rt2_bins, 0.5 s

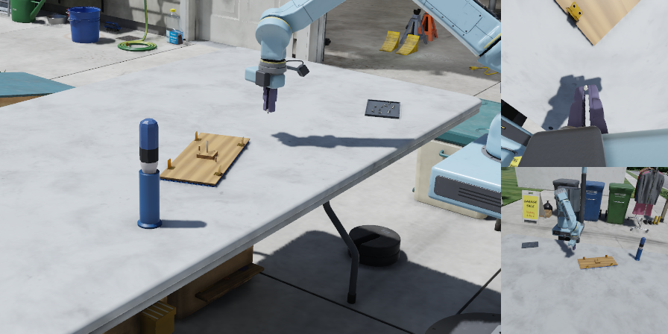R 607 251 92, 0 2 -100, 99 -15 0, 6. Base. Camera -480 1796 680, 55 -75 -37, -79 -61 4

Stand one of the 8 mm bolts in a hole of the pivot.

0 139 210 126 165 121 98 255 128 128 128
